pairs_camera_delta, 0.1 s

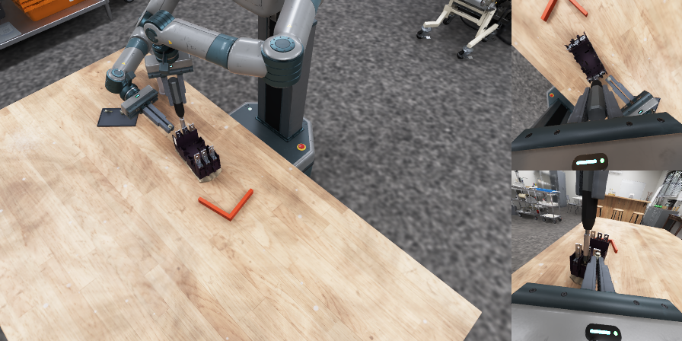R -300 -147 1312, 75 66 -11, -63 63 -45, 5. L -249 -225 1204, 0 57 82, -97 20 -14, 29. Base. Camera 1083, 0 -59 -81

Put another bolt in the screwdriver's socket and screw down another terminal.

R: position x=-31 y=-45 z=+0 rotation rx=-0.9 ry=-0.2 rz=-2.9 grip=-5 | L: position x=-2 y=-37 z=-39 rotation rx=-0.4 ry=+1.2 rz=+1.6 grip=-29 | base forward=+0 left=+0 turn_left=+0.0
